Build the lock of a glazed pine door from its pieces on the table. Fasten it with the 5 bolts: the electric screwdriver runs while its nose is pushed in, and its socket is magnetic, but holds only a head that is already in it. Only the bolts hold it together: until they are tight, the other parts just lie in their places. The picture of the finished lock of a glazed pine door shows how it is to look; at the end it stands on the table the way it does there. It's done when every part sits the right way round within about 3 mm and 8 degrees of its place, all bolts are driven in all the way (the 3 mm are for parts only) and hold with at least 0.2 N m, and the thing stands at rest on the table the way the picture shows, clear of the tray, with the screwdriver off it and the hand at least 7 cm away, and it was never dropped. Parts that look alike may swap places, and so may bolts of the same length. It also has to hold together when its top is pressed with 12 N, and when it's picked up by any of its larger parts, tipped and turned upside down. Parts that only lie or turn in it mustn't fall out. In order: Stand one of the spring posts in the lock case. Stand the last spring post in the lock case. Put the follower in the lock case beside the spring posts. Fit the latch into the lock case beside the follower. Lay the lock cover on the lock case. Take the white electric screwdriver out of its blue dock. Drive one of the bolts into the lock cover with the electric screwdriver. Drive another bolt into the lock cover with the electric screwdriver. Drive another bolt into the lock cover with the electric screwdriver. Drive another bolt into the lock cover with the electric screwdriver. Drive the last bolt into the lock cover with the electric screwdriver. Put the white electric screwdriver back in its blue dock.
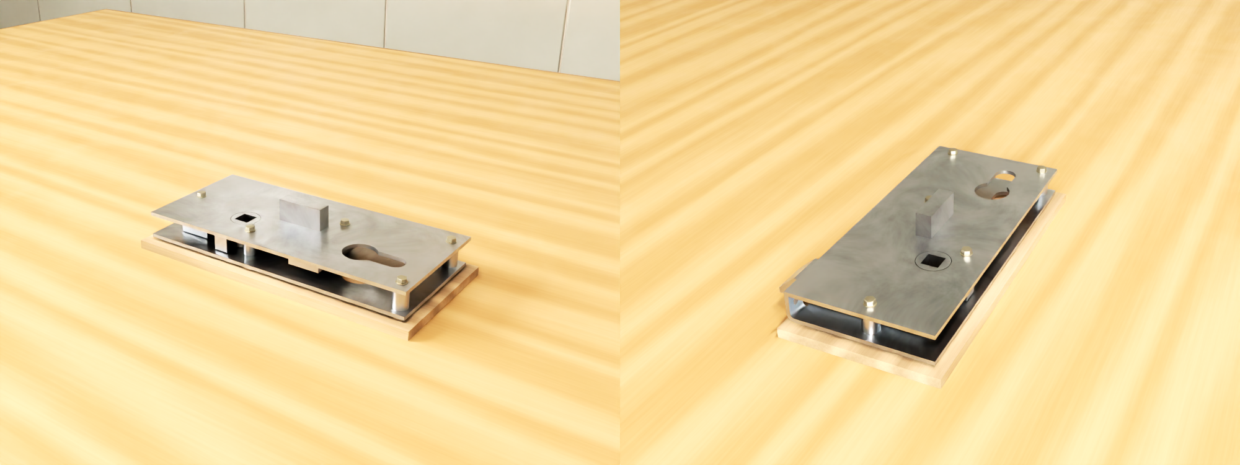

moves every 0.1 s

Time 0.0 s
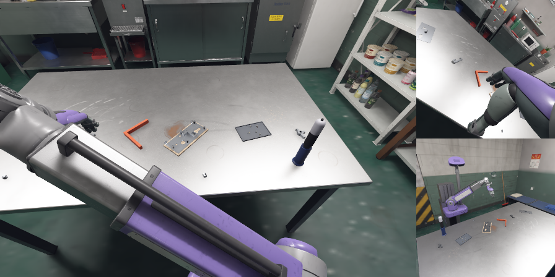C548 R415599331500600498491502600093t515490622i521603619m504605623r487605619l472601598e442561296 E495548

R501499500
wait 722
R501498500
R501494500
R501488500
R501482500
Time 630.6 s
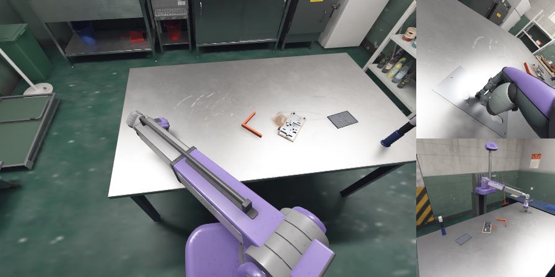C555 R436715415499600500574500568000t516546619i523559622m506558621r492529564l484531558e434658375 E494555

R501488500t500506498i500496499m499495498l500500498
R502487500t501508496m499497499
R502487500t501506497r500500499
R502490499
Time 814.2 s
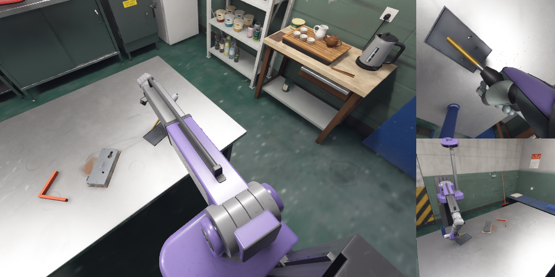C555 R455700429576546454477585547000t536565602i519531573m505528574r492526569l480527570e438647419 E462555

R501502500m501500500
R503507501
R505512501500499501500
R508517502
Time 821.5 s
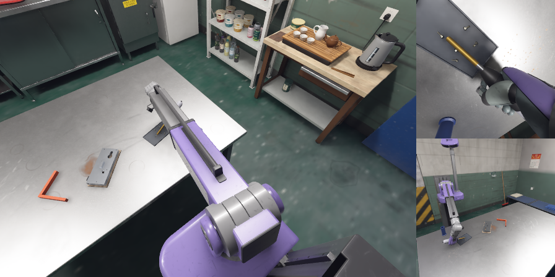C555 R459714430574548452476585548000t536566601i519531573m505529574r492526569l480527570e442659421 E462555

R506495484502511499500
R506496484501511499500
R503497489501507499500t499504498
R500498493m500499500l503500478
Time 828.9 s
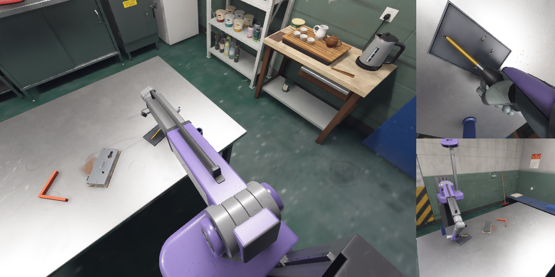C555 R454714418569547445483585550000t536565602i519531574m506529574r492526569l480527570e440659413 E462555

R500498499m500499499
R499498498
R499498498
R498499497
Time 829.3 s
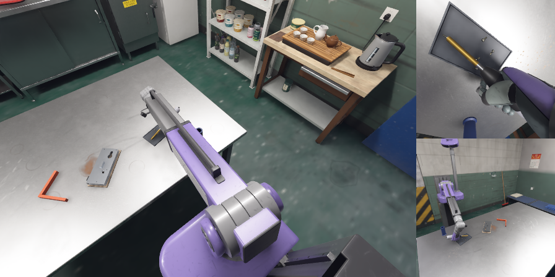C555 R453714418569547445483585550000t536565602i519531574m506528574r492526569l480527570e439659412 E462555

R498499496
R497499496t498505496
R497499497
R498499498
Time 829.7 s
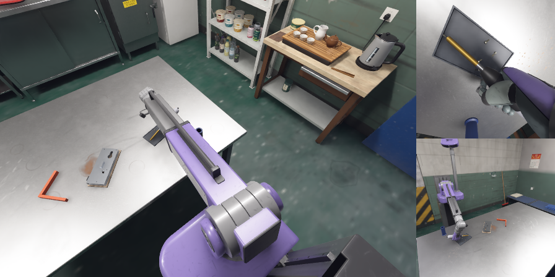C555 R452714417569547445483585550000t536566601i519531573m506528574r492526569l480527570e438659411 E462555

R499498498m500501500
R499498498t499504498
R498498498501500499500
hold
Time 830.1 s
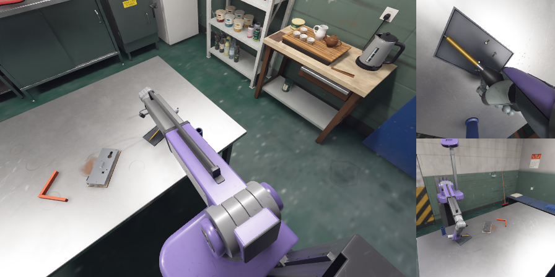C555 R452713416569547444483585551000t536566601i519531574m506529574r492526569l480527570e438659411 E462555

R498498498l503500478
R499498498t498504498r500503484
R499498498
R500497498m499500499
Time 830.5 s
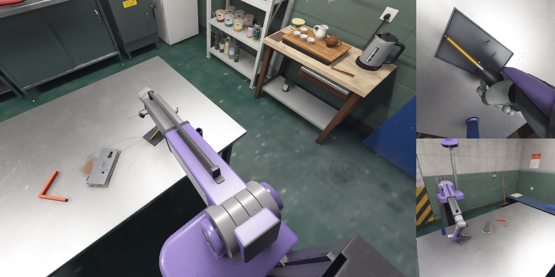C555 R452713416569547444484585551000t536566601i519531574m506529574r492526569l480527570e437659411 E462555

R500496499
R501495500t498503498
R502495502
R504495502
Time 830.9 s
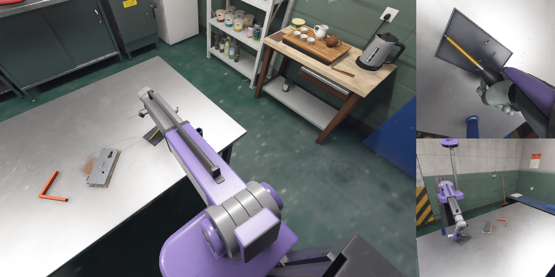C555 R452712416569546444484585551000t536565601i519531574m505529574r492526569l480527570e438658411 E462555

R505497502m501499499
R504498502
hold
Rl502500479
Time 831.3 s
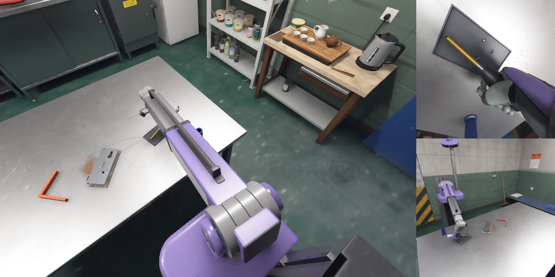C555 R453712417569546445484585551000t536565601i519531574m506528574r492526569l480527570e439657412 E462555

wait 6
Rm500501500
hold
hold
hold
hold
Rt499504498
Rr500503483
Rm500499499
hold
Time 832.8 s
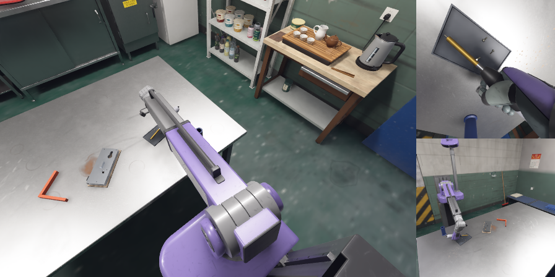C555 R453712417569546445484585551000t536565601i519531574m506529574r492526569l480527570e439657412 E462555

Rl503500478
hold
hold
Rt498504498
hold
hold
hold
Rr499502483
hold
Rl502500479
hold
hold
Rm500501500
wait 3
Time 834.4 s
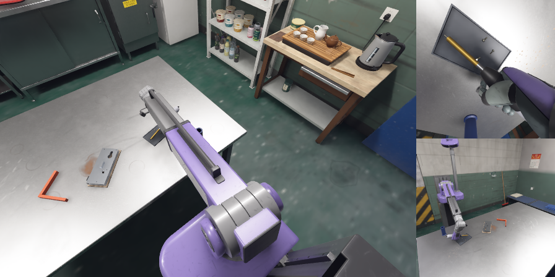C555 R453712417569546445484585551000t536565602i519531574m506529574r491526569l480527570e439657412 E462555

hold
Rr500503483
Rm500499499
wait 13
Rl503500478
hold
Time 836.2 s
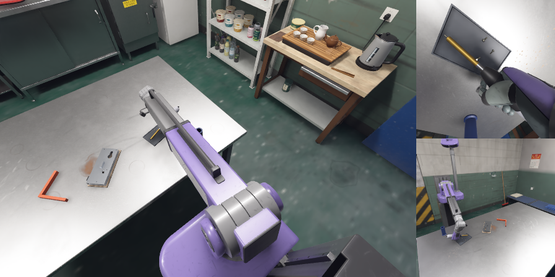C555 R453712417569546445484585551000t536565602i519531574m505529574r492526569l480527570e439657412 E462555

Rm499500500
hold
hold
hold
Rm501501499
hold
Rl502500479
hold
hold
hold
Rm500499500
hold
Rt498505498i500498490
hold
Rm500500499
hold
Rt498505497
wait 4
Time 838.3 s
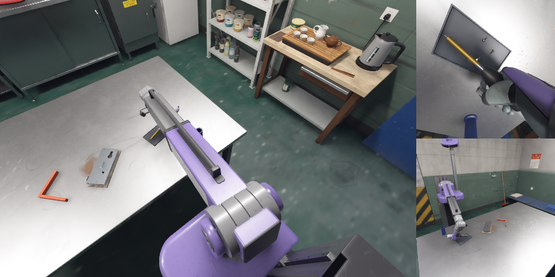C555 R453712417569546445484585551000t536565602i519531574m506529574r492526569l480527570e439657412 E462555

hold
Rl503500478
hold
Rt498505496
Ri501499489
hold
hold
hold
Rt498504498
hold
Rl502500479
Rt499503498
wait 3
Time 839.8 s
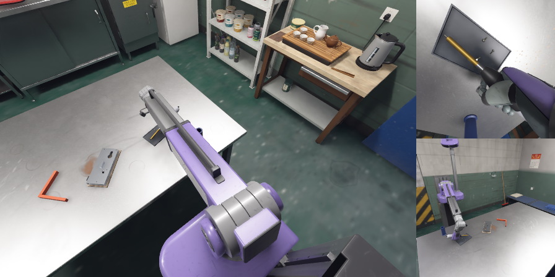C555 R453712417569546445484585551000t536566601i519531573m506529574r492526569l480527570e439657412 E462555

Rt498503499
R501495500
R501492501
R497485504502499500500
R492479506503497498500
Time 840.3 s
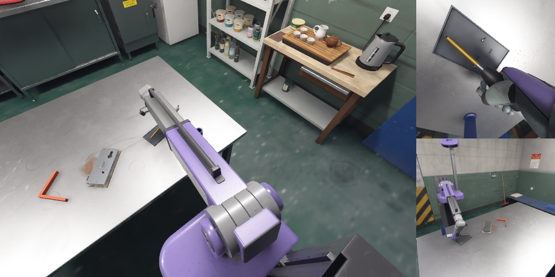C555 R453710418570546445484584551000t536565602i519531573m506529574r492526569l480527570e438655412 E462555

R483473507505495496500
R475470508508492494500
R466471505511490492500
R462473502512488490500
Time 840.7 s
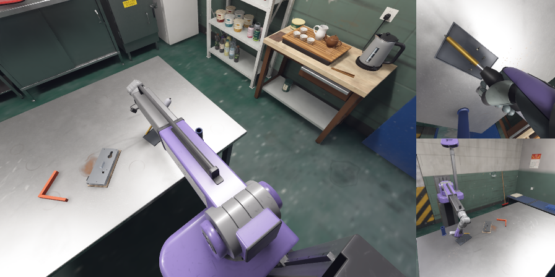C555 R445700421577545456485581557000t536565602i519531573m506529574r492526569l480527570e427648409 E462555

R458476500513487490500i501499490
R458478499514486490500
R459480498515486491500l503500478
R463481495515487492500
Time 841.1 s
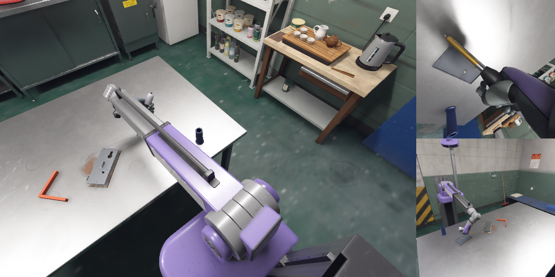C555 R430692422589540478485572568000t536565602i519531574m506529574r492526569l480527570e408645398 E462555

R464482493515487493500
R464483491515487493500
R463484489516486493500
R462485487516486494500
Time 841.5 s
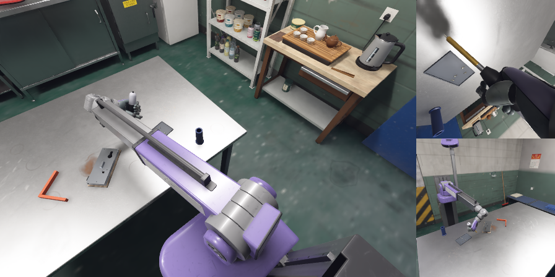C555 R416686420595533500479559578000t536565602i519531574m506529574r492526569l480527570e395645384 E462555

R461485484516486496500
R461485483515486496500
R460486480515485497500
R460488477515485498500l502500479
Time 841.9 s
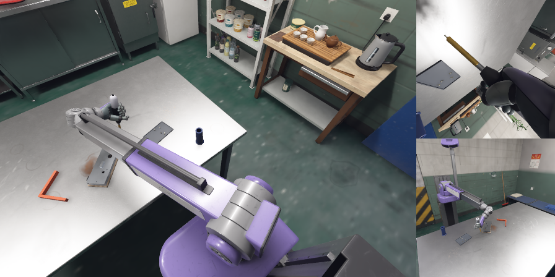C555 R401680415594524524468544584000t536565602i519531573m506529574r492526569l480527570e385647367 E462555

R459490473515485499500
R459491471515485499500
R459493469515485500500
R461495469513485500500
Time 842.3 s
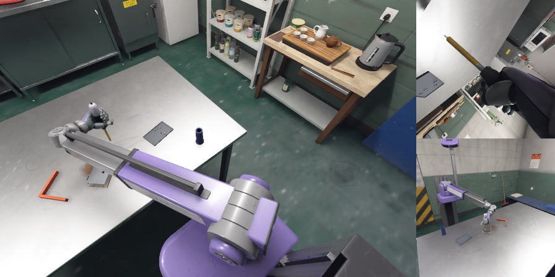C555 R385677405588516545452528583000t536565602i519531573m506529574r492526569l480527570e377652349 E462555

R468499472511487501500t499504498
R476502478508490501500
R486505486505494501500
R493506492502497501500
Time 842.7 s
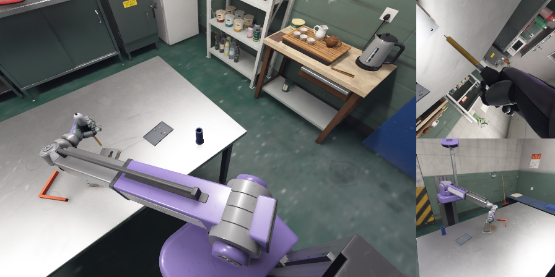C555 R374678397581510558441518579000t536565602i519531573m506529574r492526569l480527570e374657337 E462555

R499505496
R501503498
hold
hold
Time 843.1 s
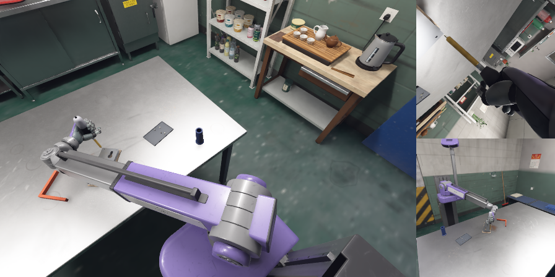C555 R374680396580509559440517578000t536565602i519531573m506529574r492526569l480527570e373660336 E462555

Rt498504497
hold
hold
R501498500499499501500t498504498
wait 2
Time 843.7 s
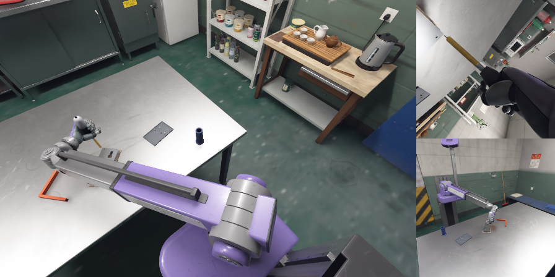C555 R374680396580510560440517578000t536565601i519531573m506529574r492526569l480527570e374659336 E462555

hold
hold
hold
hold
Rl503500478
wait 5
Ri500499490
hold
hold
Rl502500479
hold
hold
hold
hold
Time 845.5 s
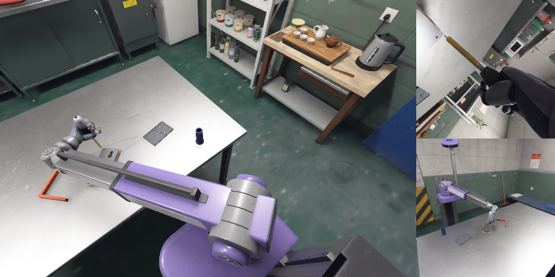C555 R374680396580510560439517578000t536565602i519531573m506529574r492526569l480527570e374659336 E462555

Ri501499490
hold
hold
hold
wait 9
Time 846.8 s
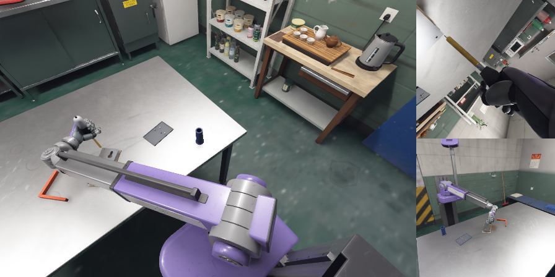C555 R374680396580510560439517578000t536565602i519531573m506529574r492526569l480527570e374659336 E462555

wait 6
Rr500502482
Rm500501500
hold
hold
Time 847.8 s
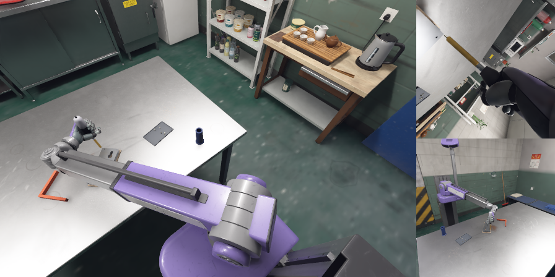C555 R374680396580510560439517578000t536565602i519531573m506529574r492526569l480527570e374659336 E462555

hold
Rm500500499
hold
Rm500499499l503500478
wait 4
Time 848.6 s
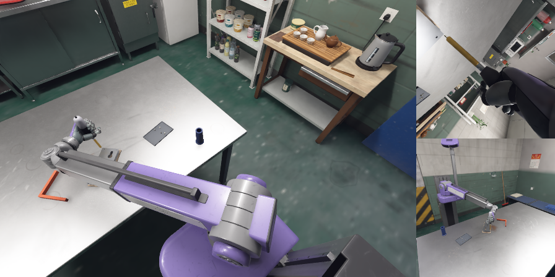C555 R374680396580510560439517578000t536565602i519531573m506529574r492526569l480527570e374659336 E462555

hold
Rr499503483
hold
Rl502500479
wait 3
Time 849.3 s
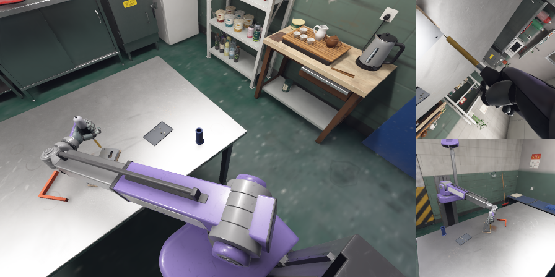C555 R374680396580510560439517578000t536565602i519531573m506529574r491526569l480527570e374659336 E462555

hold
Rr500503483
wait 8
Rl503500479
hold
hold
Rt498504498
Rm500499500
hold
hold
hold
hold
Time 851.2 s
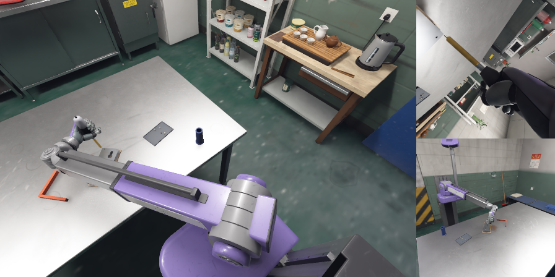C555 R374680396580510560439517578000t536565602i519531573m506528574r492526569l480527570e374659336 E462555

R504499500m500501500
R506500500
R508501500l502500479
R507501500
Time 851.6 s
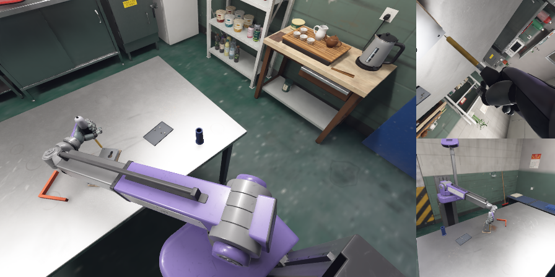C555 R375681396580510560439517578000t536565602i519531573m506529574r492526569l480527570e375660336 E462555

R507501499
R506502499
R504502499
R502502500
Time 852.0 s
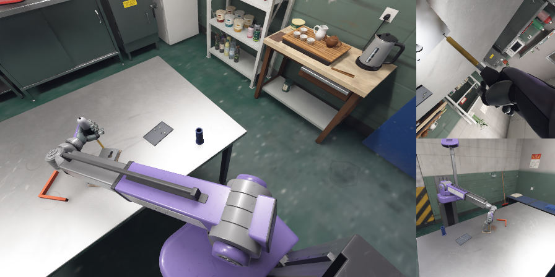C555 R377682396580510560439517578000t536565602i519531573m506529574r492526569l480527570e377661336 E462555

R501502500
R501501500
R501501501
hold
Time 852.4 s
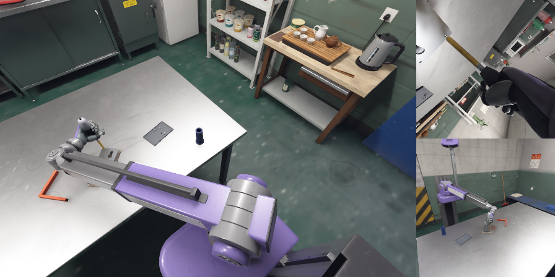C555 R377683396580510560439517578000t536565602i519531573m506529574r492526569l480527570e377662336 E462555

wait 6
Ri501499491
hold
hold
R501498499
hold
R501497498
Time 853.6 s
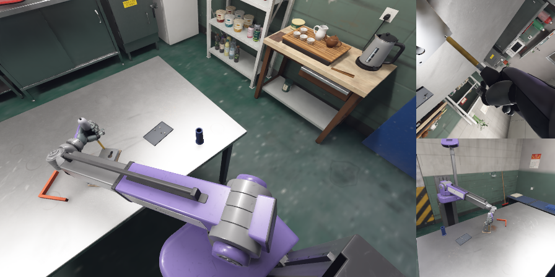C555 R377683396580510560439517578000t536565602i519531574m506529574r492526569l480527570e377662336 E462555

R500497498l503500479
hold
hold
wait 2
R502499501
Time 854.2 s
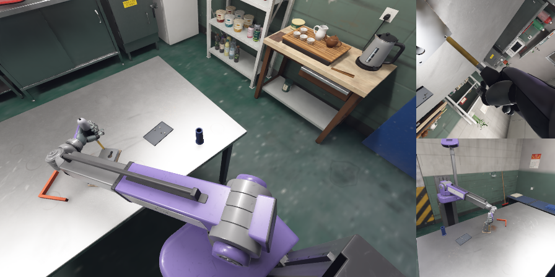C555 R376683396580510560439517578000t536565602i519531574m506529574r492526569l480527570e376662336 E462555

hold
hold
hold
Rl502500479
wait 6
R501498499
R501499499
hold
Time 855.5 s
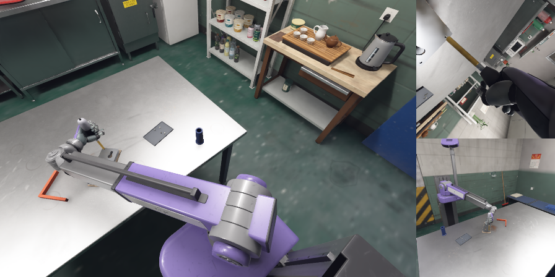C555 R377683396580510560439517578000t536565602i519531574m506529574r492526569l480527570e376662336 E462555

R501499500
hold
hold
hold
hold
Rt499504498
hold
hold
hold
Ri501499490
hold
hold
Rt498505497l503500479
hold
Rm500500499r499503484
hold
hold
hold
hold
Rr500503484
Rl502500479
hold
hold
Ri500499490
hold
Rm500499499
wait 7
Rm500501500
hold
Rt498504498
Ri501499491
hold
hold
hold
Rl503500479
hold
hold
Rm500499499
Rr500502483
hold
hold
hold
hold
Rl502500479
hold
hold
Rt498504497r499503483
Rm500501500
hold
hold
hold
R501500501m500500499
R502502501
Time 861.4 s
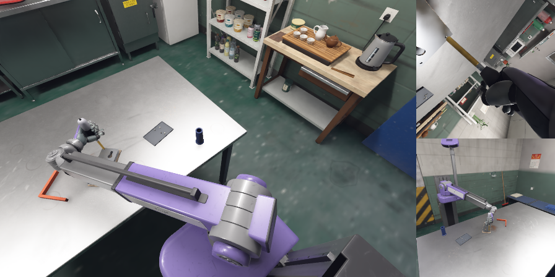C555 R376683396580510560439517578000t536566601i519531574m505529574r491526569l480527570e376662336 E462555

R502503501
R502504501
hold
Rr500503483
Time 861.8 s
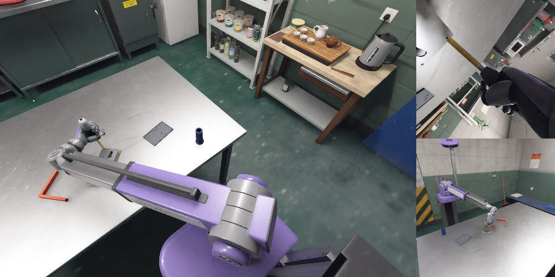C555 R376684397579511560439517577000t536566601i519531574m505529574r491526569l480527570e376663336 E462555

Rt498503499m500499499
R501502500
R502502500501501499500
hold
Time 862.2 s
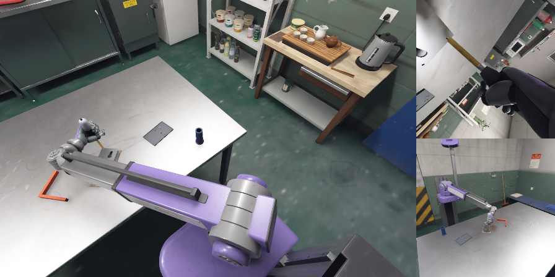C555 R376684397579512560439517578000t536565602i519531573m505529574r492526569l480527570e376662337 E462555

R502502500
hold
R502503501
Rt498504498
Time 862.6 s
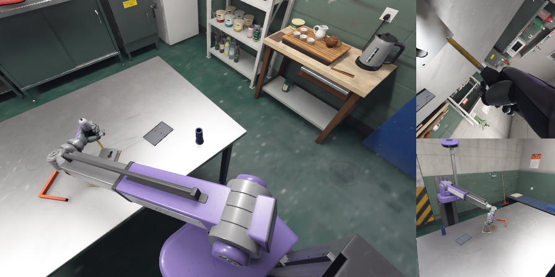C555 R376685397580512559440517578000t536565602i519531573m505528574r492526569l480527570e376663337 E462555

hold
hold
Rr500503483
hold
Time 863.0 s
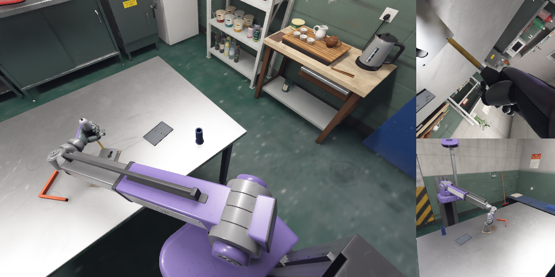C555 R377685397580512559440517578000t536565602i519531573m505528574r492526569l480527570e376663337 E462555

R502503501m500501500
hold
hold
hold
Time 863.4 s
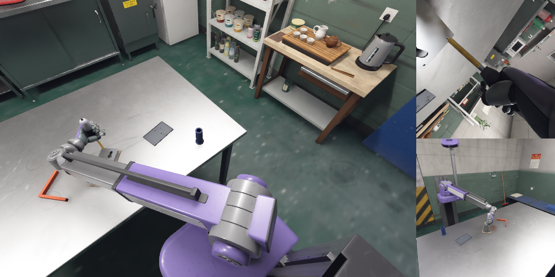C555 R377685397580513559439517578000t536565602i519531573m505529574r492526569l480527570e376663337 E462555

hold
hold
hold
Rm501499500
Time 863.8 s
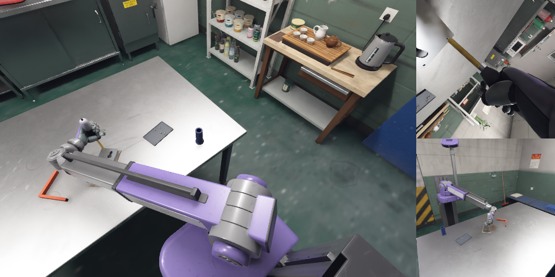C555 R377685397580513559439517578000t536565602i519531573m505529574r492526569l480527570e376663337 E462555

hold
R501503500
hold
Rt499504497
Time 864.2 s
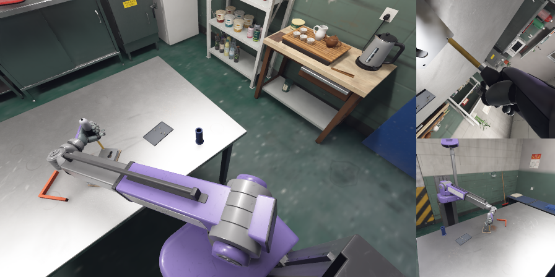C555 R376685397580513559440517578000t536565602i519531574m506528574r492526569l480527570e376663337 E462555

Rm499500499
hold
Rr501503483l503500479
hold
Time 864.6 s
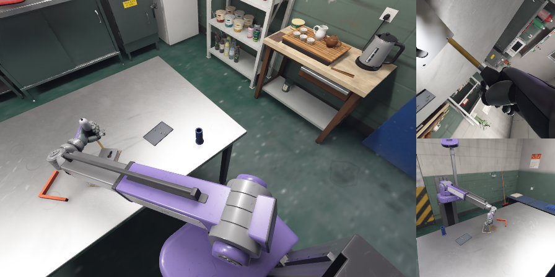C555 R376685397580513559440517578000t536565601i519531573m505529574r492526569l480527570e376663337 E462555

hold
Rt498504498
hold
Rr500502483
